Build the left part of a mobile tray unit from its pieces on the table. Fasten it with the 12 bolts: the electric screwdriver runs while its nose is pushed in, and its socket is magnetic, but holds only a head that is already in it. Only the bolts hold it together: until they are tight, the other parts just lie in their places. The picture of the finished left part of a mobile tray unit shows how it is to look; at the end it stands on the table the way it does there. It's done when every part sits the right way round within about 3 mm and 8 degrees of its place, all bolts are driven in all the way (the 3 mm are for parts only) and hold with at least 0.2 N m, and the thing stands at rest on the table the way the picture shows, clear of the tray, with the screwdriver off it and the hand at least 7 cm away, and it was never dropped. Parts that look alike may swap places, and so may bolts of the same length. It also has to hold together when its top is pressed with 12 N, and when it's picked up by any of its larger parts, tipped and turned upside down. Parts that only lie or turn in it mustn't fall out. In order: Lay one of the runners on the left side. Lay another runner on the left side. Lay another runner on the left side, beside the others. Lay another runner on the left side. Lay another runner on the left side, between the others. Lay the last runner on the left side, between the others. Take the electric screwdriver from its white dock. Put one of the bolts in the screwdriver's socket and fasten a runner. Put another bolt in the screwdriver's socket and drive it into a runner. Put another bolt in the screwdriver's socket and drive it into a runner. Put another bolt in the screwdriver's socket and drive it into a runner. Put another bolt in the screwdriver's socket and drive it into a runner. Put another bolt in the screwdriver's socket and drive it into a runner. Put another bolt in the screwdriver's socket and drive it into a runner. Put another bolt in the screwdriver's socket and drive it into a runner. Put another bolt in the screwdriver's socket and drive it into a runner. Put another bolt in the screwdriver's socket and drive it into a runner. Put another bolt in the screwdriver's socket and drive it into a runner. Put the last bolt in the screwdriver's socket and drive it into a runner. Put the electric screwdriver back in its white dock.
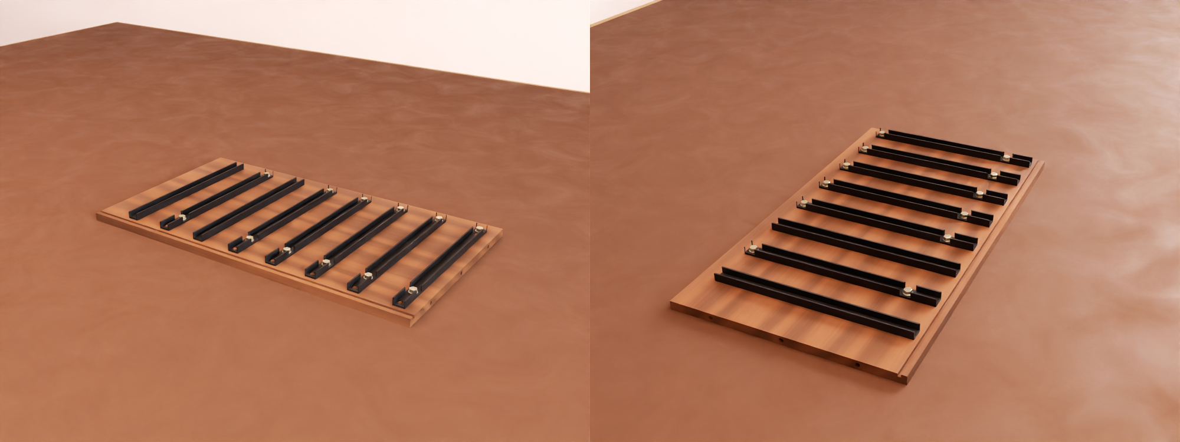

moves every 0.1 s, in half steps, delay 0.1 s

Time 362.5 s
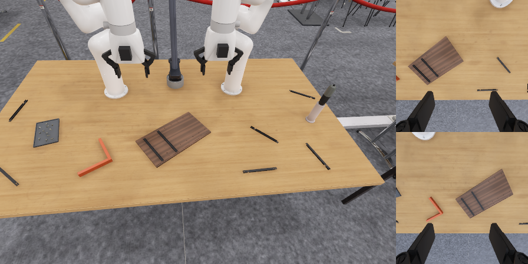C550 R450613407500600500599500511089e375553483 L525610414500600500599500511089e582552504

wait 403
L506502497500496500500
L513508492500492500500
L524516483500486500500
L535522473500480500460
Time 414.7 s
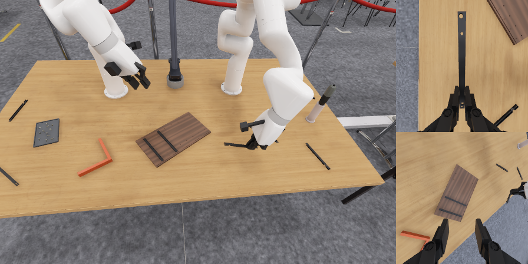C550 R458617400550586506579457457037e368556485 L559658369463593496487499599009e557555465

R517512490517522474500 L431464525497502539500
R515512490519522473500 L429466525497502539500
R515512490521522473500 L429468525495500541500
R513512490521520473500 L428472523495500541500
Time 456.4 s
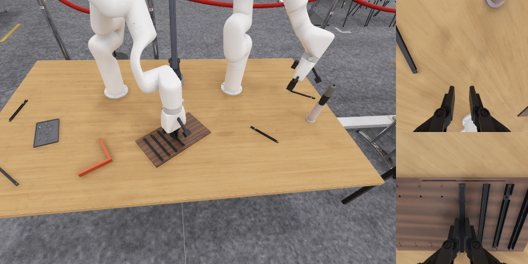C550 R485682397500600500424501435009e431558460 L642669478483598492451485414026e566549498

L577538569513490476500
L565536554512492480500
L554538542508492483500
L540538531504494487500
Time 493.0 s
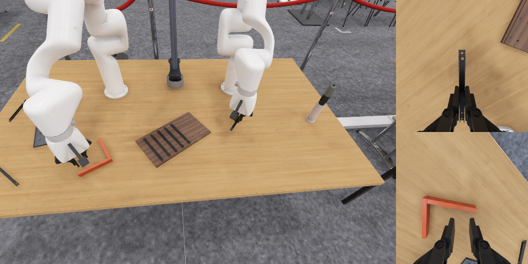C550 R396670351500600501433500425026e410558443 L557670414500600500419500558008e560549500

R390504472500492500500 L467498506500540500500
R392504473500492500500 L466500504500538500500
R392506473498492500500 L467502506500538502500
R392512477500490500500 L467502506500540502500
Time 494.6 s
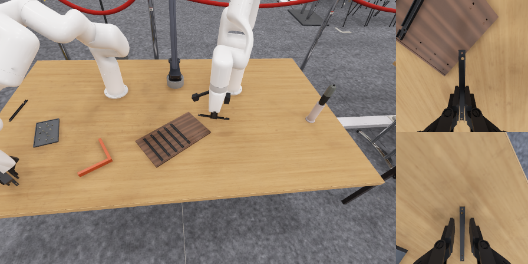C550 R337684339500600500446500416026e391578418 L528671419499600500521500598008e560549498

L464504505500538500500
L463506507500540500500
L465506507500540500500
R500500500 L465508507498538500500
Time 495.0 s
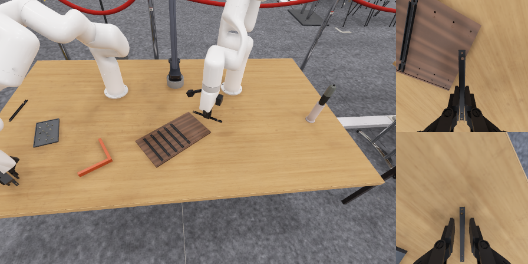C550 R337684339500600500446500416026e391578418 L521672420500600500548500588008e559548495

L467508506498538502500
L470508506500538502500
L474510501500532500500
L478518503500526500500
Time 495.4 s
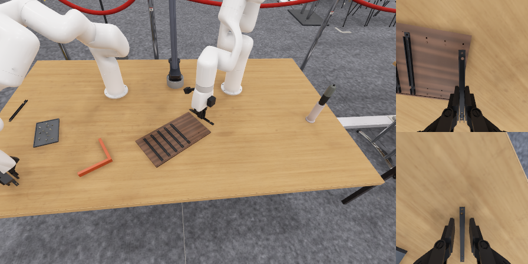C550 R337684339500600500446500416026e391578418 L514674421499600500569500572008e558549491

L484524502500518500500
L490528499500510500500
L494528499498506500500
L498528500
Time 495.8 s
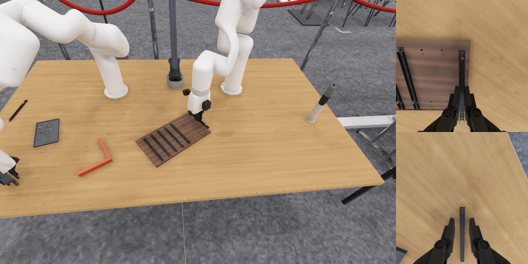C550 R337684339500600500446500416026e391578418 L512680421499600500576500565008e556549485

L502522502
L502514502
L500506500
hold
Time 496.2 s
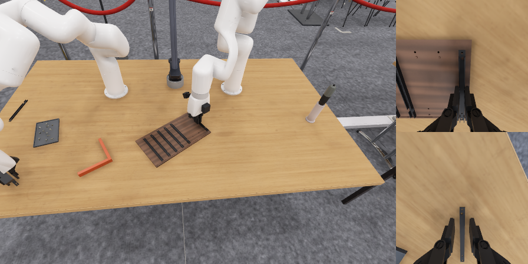C550 R337684339500600500446500416026e391578418 L512683422499600500576501565008e555550482

hold
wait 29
L500502500
R500504502 L500504500
R498508502 L500506500
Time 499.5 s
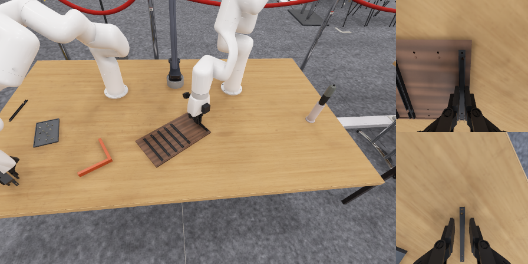C550 R337684339500600500446500416026e391578418 L512684422499600500576501565008e555550482

R500510502 L502504500
R500508502 L502504500
R502506500 L500504498
R500506500 L500506498
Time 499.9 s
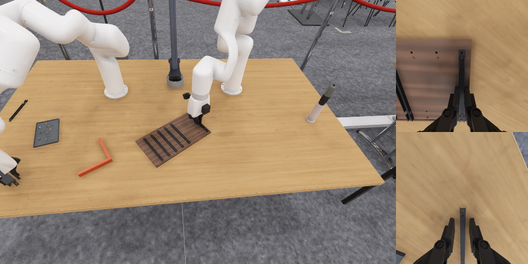C550 R337686340500600500446500416026e391578418 L512684422499600499576501565008e554550481

hold
hold
R500500500500500500474 L500502500
hold
hold
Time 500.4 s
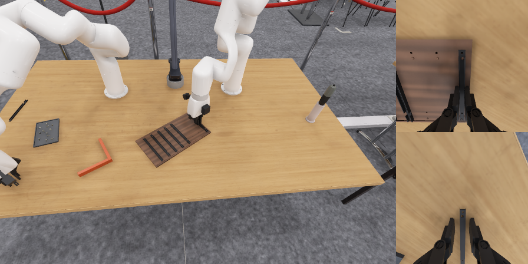C550 R337686340500600500446500416026e391578418 L512685422499600500576501565008e554550481

hold
hold
hold
hold
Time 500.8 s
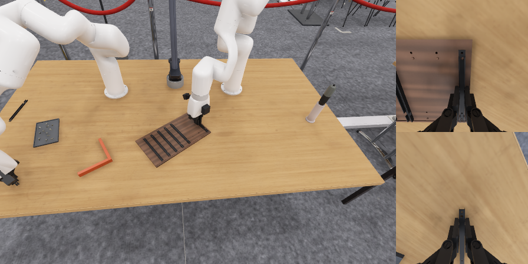C550 R337686340500600500446500416009e391578418 L512685422499600500576501565008e554550481

hold
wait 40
R500498500 L500502500500500500514
R500494500
R500484500 L500500500
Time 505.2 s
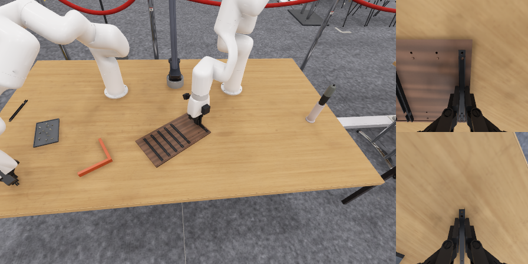C550 R337686340500600500446500416009e391578418 L512685422499600500576501565011e554550480

R502474502 L500494502
R509462505 L500486500
R521452509 L498476498500500502500
R536446514 L499466496502498504500
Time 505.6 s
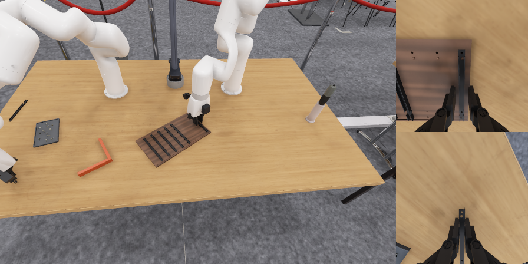C550 R338680340500600499446500416009e393574422 L512683422499600500576501565023e555550483

R555446521502498498500 L499458492503496510500
R570448527501498494500 L498454488504492516500
R578446528498498488500 L498456486507490521500
R586442529496496482500e516454562 L497458480509488527509
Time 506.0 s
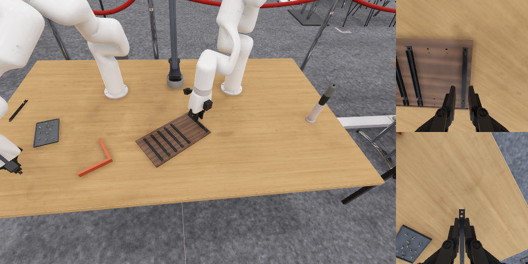C550 R350669345503600499447501415009e397564432 L512674420491600502573506568023e558549491

R590442529495496478500 L497458478510488533500
R592442527494494472500 L499458476512486535500
R590442527492494469500 L499458476512486535500
R592444527492494469500 L501464476514488534500
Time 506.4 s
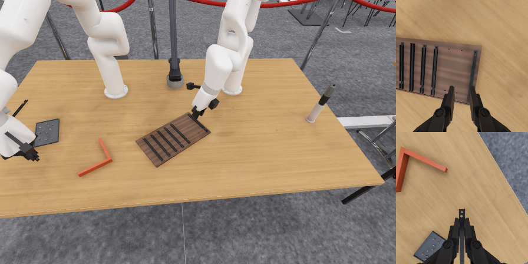C550 R369656351519598495451505413009e398555446 L511665415467594507564516575032e560548493

R592448529492494469500 L499466474516488534500
R591450533492492469500 L499466474516488534500
R591450537490494467500 L497466474516488534500
R595452536488494467500 L499466474518488534500
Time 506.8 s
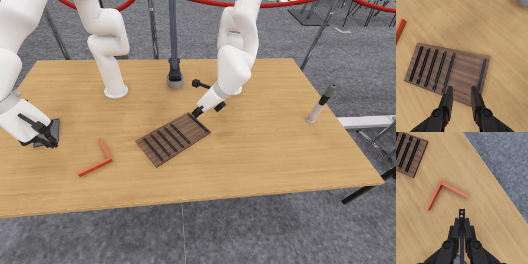C550 R388645358541591490457509410009e396550460 L511658410444582513552522582032e561549488

R593456535490494469500 L499466476520490534500
R595456534490494469500 L500464472518490534500
R597460534488494467500 L500466470520490534500
R595468534488496467500 L500468470520492534500
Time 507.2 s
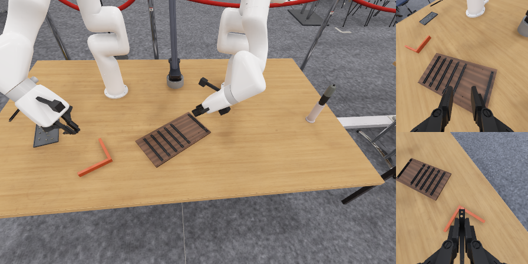C550 R408636365560578485462511408009e394549472 L510650405426564518540522589032e561550480

R599470536488494469500 L502466471520492534500
R595470534488496471500 L502466471520494534500
R597470532488496469500 L502466469522494533500
R599474532488496469500 L500468468524494533500
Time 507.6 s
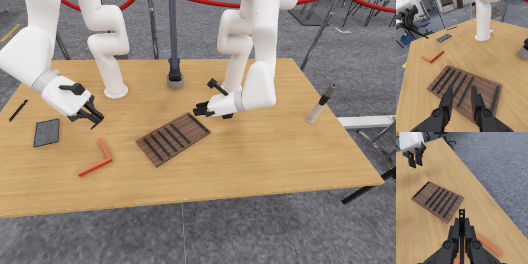C550 R429629372576562481468511406009e392549482 L510643398412542521530517594032e562553469

R596476528486496470500 L498468466524496533500
R594480528486498470500 L498472468522498531500
R597482532486498470500 L498474472522498529500
R600486538486498470500 L493476477520498528500
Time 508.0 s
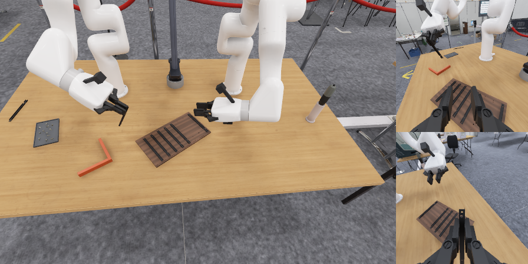C550 R450624378588542478473508404009e391549485 L510636391404517523525507597032e564558457

R602488537486498470500 L482482486517500524500
R599488536486500470500 L471486494512500517500
R597486534486500470500 L464494501507500509500
R586488529486500472500 L462498505503500506500
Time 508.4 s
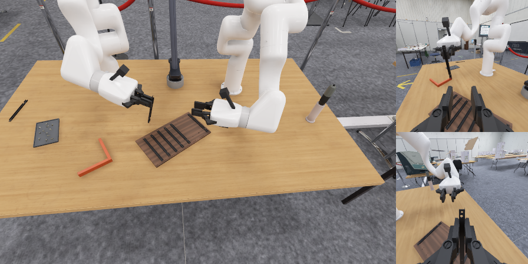C550 R471622386595519477476504403009e391549483 L506632388403501523523500597032e564561453

R570494527489500477500 L459502511
R555496523492500481500 L467500508
R538498515494500487500 L476498505
R523500507497500492500 L488500502
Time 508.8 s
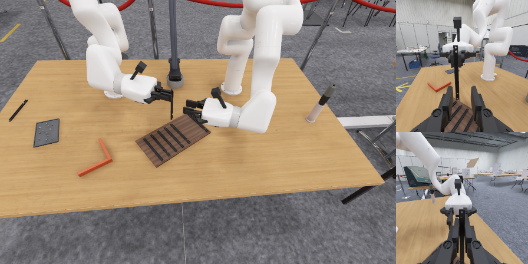C550 R485620391597502476476500403009e395548478 L499632390403499524524500597032e562561453

R508498503 L494498501
hold
R500500500
hold
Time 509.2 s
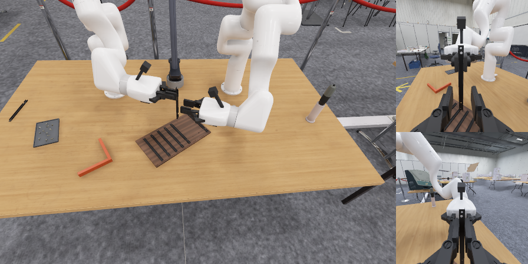C550 R487620392597500476476500403009e395548478 L497632390403499524524500597032e562561453

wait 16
L494500501
L486498502
L480496503
L480496503
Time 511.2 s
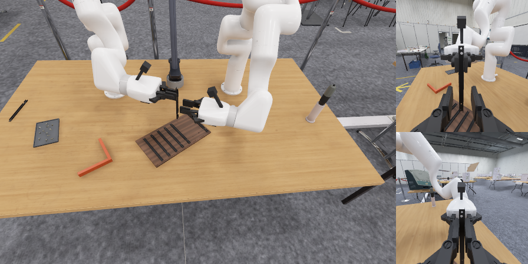C550 R487620392597500476476500403009e395548478 L496631390403499524524500597032e561561454

L484500502
L488500502
hold
L498500500
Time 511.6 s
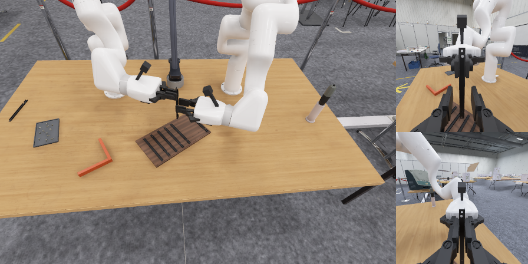C550 R487620392597500476476500403009e395548478 L493631390403499524524500597032e561561454

L498500500500500498468
hold
L500500500
hold
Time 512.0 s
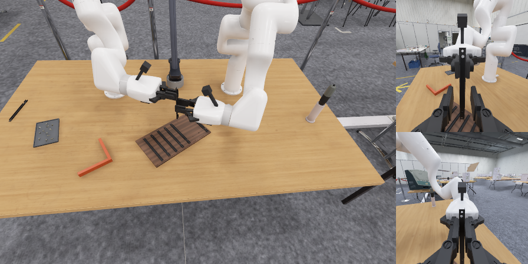C550 R487620392597500476476500403009e395548478 L492631390403500524524500597021e560560454

hold
hold
hold
hold
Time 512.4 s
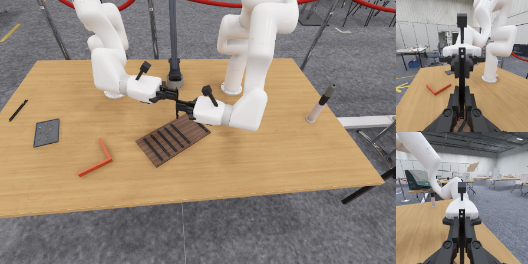C550 R487620392597500476476500403009e395548478 L492631391403500524524500597009e560560454

hold
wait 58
R500500500500500500523
hold
hold
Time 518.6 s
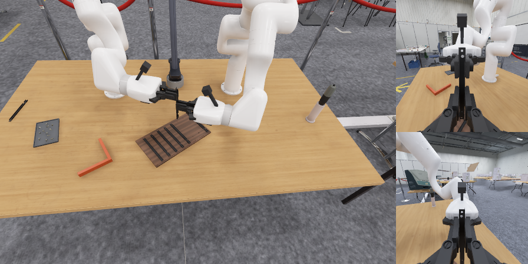C550 R487620392597500476476500403011e395548478 L493631390403500524524500597008e561560454

hold
hold
hold
R498500500
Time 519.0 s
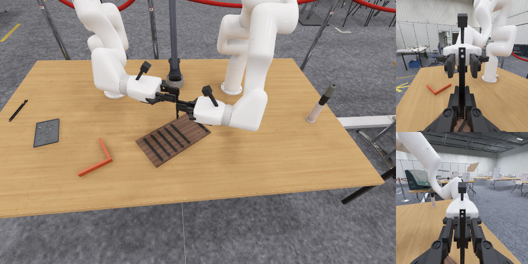C550 R487620392597500476476500403032e395548478 L493631390403500524524500597008e561560454

R494500503 L502500500
R482502504 L506500499
R470502506 L508500499
R453504510502500502500e471504524 L510504499498500498500
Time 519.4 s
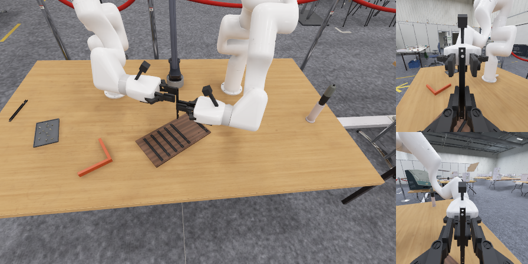C550 R485620393597500476476500403032e394549479 L493631390403500524524500597008e561560454

R434506518507500505500 L510508503495500493500
R416512521513500508500 L511512507490500487500
R406514518518500512500 L510516513486500482500
R399516517522500517494 L506522515483500476500
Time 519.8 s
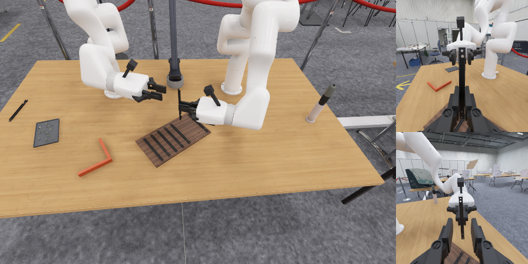C550 R470622396597506475475505403032e386551490 L495633391403507524524503597008e561559457

R396516519525502519500 L506524515482502470500
R394518520527502521500 L505526520480504468500
R392524520529504521500 L506528519478504467500
R392526520529504521500 L507528521478504467500
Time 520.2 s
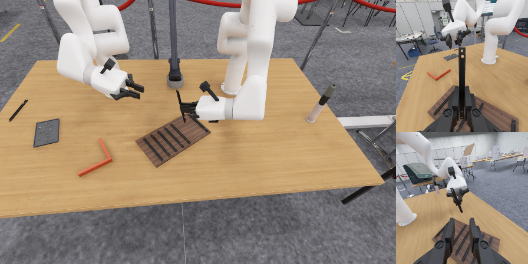C550 R448626400594523476472519406026e383556506 L497639395407530522527512596008e560554466

R392528522527506523500 L507526521480506466500
R392524520527506523500 L506528519480506468500
R392526520527508523500 L505528520480508468500
R392526520527508523500 L505528520480508466500
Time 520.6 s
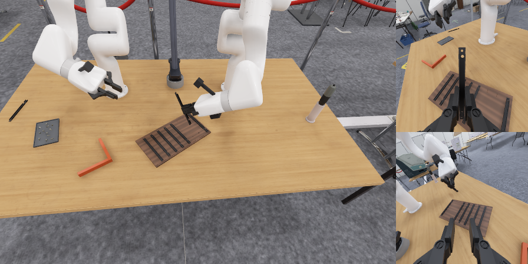C550 R426631405588541477463532413026e389558513 L498645399417553520534519592008e559551475

R390526520527510523500 L506526517482508466500
R390524520527510523500 L506528515482510466500
R388524524527512523500 L506530515482510466500
R389526528525512523500 L506530515482510466500
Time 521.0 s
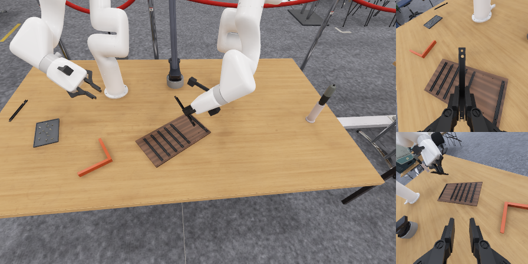C550 R403637410579558480451541423026e395556510 L500650403434573516546522586008e559550482

R388530526523514523500 L506532519484512466500
R392534524523514521500 L506530519486512466500
R388534520523514523500 L506528517486512466500
R389534518523514523500 L506526515486512468500
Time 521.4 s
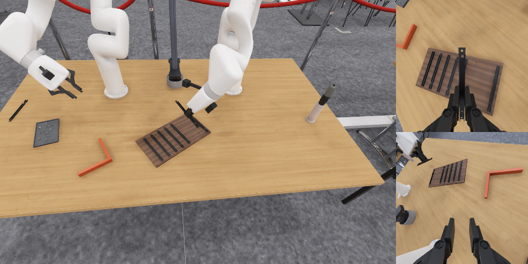C550 R380643415567572482437544436026e396553502 L501657406455588511558519580008e558549486

R389536518521516524500 L506526515486514468500
R392538520521518524500 L506528517488514465500
R390538520519520524500 L508532515488514465500
R392538520517520524500 L508536515490512467500
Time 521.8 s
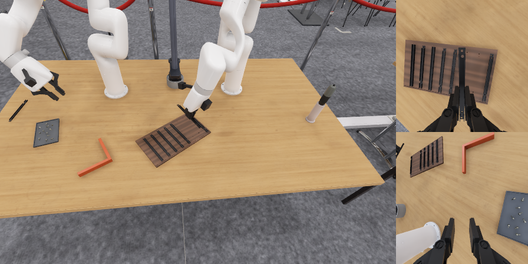C550 R357651419553584487423541451026e394550491 L503663409478597505569511572008e557549486

R394538522517520526500 L508540517492512473500
R396538521517520526500 L508544517493510479500
R394538520515520526500 L510548519496506482500
R392536520513520525500 L508548515497504488500
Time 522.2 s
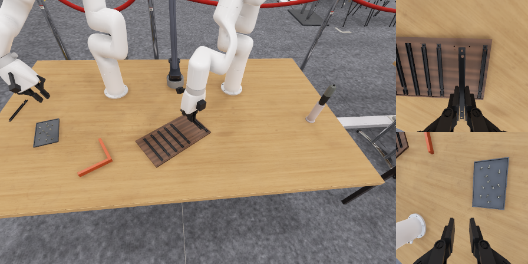C550 R335659424537593491411532468026e390549479 L504671413497600501575502566008e554550482

R389536518513520525500 L503544510
R386538521511522527500 L501542508
R394540520511522527500 L500532502
R394544524509522527500 L502526502
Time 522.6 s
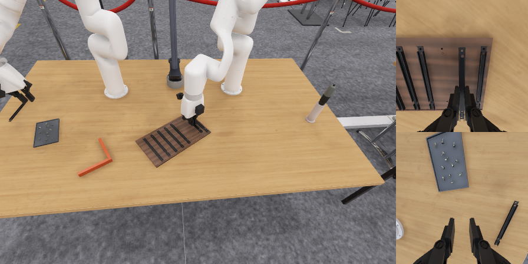C550 R313666428519598495403518484026e384551464 L505680415500600500576500565008e552551477

R406544520507520523500 L502516500
R422544518505516520500
R441544514504512516500 L500502500
R463542507503508512500
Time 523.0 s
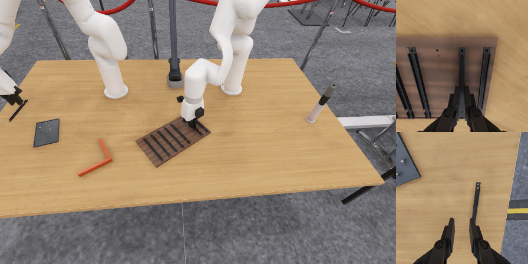C550 R294676433504600499400504498026e376556452 L505683415500600500576500565008e551552475

R480538501501504508500
R494530501
R500520498
R500510498
